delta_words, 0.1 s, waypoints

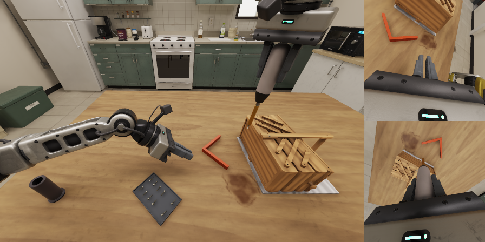R 217 110 321, 9 99 9, -69 0 72, 36. L 19 335 255, 79 61 0, 20 -26 -94, 7. Base. Camera 486, 0 62 78, 100 0 0

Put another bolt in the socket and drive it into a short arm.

R right 50 away 10 tipaway 0 close 10 L left 20 down 30 near 20 tipnear 6 ccw 6 tipleft 14 open 1 B499500500
